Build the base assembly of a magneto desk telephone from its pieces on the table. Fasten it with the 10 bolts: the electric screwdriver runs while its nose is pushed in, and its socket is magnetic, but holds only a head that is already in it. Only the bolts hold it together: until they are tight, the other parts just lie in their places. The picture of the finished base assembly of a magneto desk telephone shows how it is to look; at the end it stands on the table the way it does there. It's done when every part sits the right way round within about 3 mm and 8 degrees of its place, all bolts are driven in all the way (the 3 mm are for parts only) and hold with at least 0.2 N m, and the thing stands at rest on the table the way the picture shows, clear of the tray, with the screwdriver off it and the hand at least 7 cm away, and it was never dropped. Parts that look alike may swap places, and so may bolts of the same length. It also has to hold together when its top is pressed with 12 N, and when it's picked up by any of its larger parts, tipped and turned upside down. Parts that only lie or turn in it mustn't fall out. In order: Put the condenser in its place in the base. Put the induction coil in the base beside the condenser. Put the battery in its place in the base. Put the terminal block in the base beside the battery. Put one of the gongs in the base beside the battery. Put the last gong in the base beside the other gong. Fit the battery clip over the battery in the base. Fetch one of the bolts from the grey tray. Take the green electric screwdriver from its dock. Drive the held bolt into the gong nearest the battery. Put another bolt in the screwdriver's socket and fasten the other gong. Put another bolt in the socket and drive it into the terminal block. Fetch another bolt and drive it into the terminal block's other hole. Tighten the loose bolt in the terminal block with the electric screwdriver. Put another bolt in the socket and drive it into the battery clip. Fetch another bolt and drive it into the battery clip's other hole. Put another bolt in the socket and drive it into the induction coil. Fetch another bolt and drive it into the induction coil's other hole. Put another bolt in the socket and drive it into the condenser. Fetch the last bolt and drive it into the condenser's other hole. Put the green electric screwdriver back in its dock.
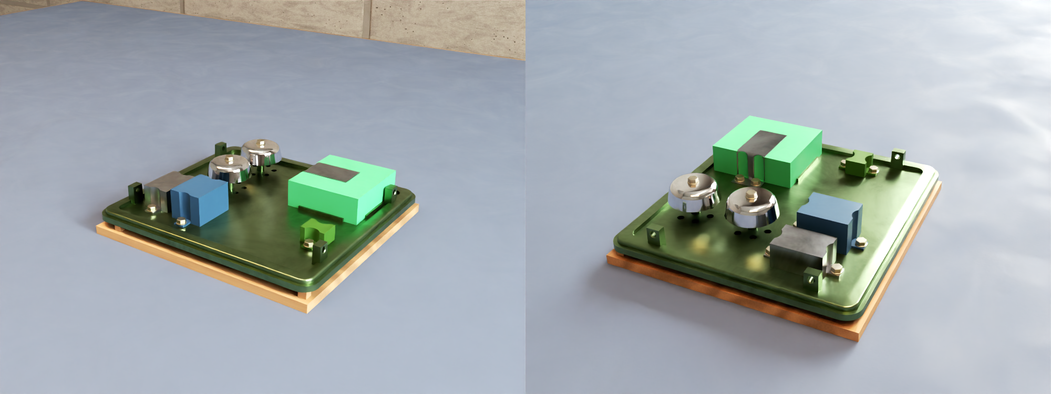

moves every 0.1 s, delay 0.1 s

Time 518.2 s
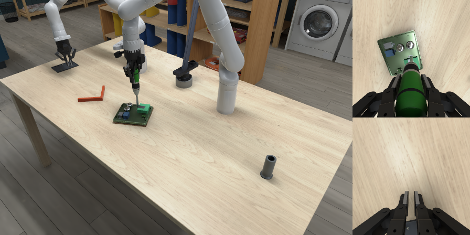C538 R333689635516597480414503449010e374563684 L451660535499600500541500591039e520542524

R464507543509505506500
R465507542509504506500
R468507539508504506500
R472510533507504505500
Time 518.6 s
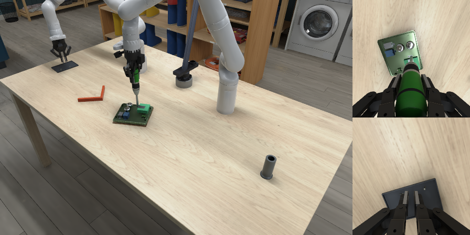C538 R318692653507599491410502456010e372565684 L451660535499600500541500591039e520542524

R481516523505503503500
R488520511503501502500
R495519504
R499512500501500501500
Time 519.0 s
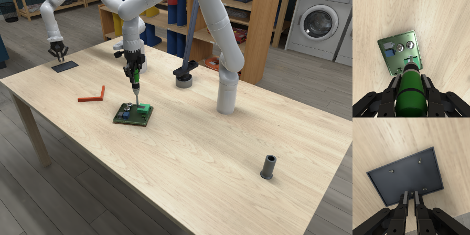C538 R310698664502600498408501460010e368569684 L451660535499600500541500591039e520542524

R501506500
R501502498
hold
hold
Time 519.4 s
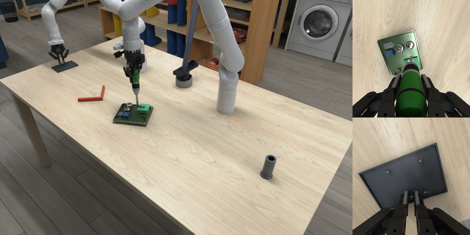C538 R310701664501600499408501460010e367571684 L451660535499600500541500591039e520542524

hold
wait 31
R499501500 L500499500
L501500500
R500503500
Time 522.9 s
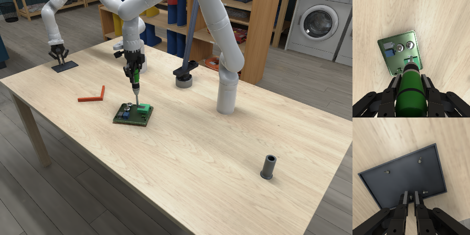C538 R309701664501600499408500460010e367571683 L451660535499600500541500591039e520542524

R500504500 L500500500
R500505500 L500500500
R500503500
R500502500 L500501500
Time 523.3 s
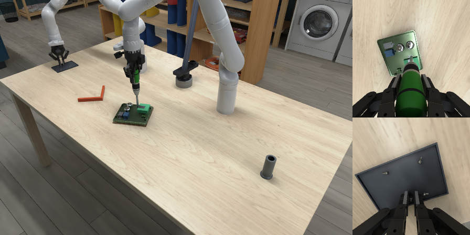C538 R309703664501600499408501460010e366572684 L451661535499600500541500591039e520542524

hold
L500500500
R500500500500500500490 L499500501
L499500501
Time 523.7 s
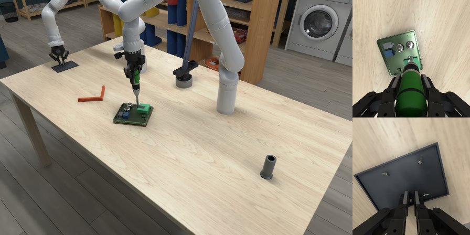C538 R309703664501600499408501460010e366572684 L451661535499600500541500591039e520542524

L499501501
R502499496
R504499491 L500499500
R504499489
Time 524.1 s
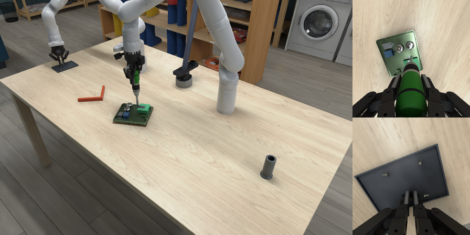C538 R310703663501600499408501460006e366572683 L451662535500600500541500591039e519543524

R504501492
hold
R501501498500500500514
R500500499500500500505
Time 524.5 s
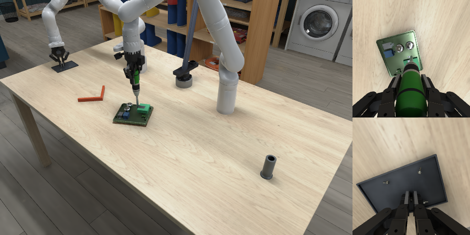C538 R311703660501600499408500460006e366571681 L451662535499600500541500591039e519543524

hold
hold
hold
R500497501
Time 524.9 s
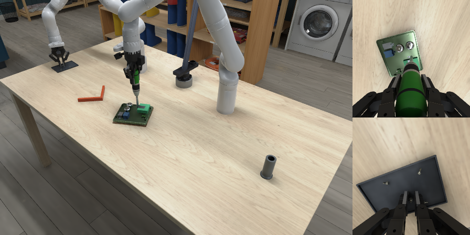C538 R311703660501600499408500460011e365570681 L451662535499600500541500591039e519543524

R500494501
R498493505
R496496509500500500503
R495498512
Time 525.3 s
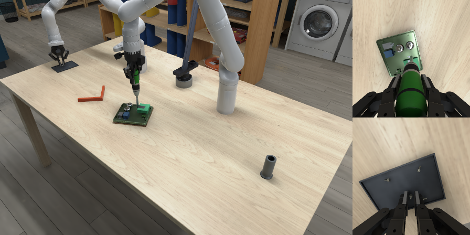C538 R311701661501600499408500460011e366570681 L451662535499600500541500591039e519543524

R496500509
R498501505500500500495
hold
hold
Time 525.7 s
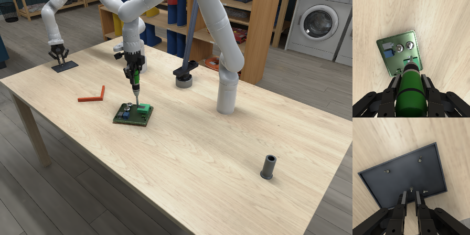C538 R309701664501600499408500460010e367571684 L451662535499600500541500591039e519543524

R499499500
hold
hold
R500500500
hold
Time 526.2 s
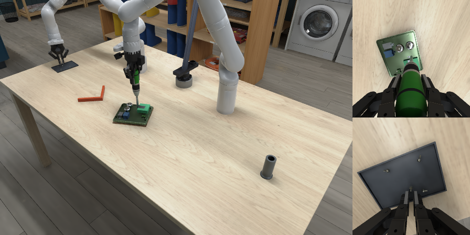C538 R309701664501600499408500460007e367571683 L451662535499600500541500591039e519543524

hold
hold
Re499494487
hold
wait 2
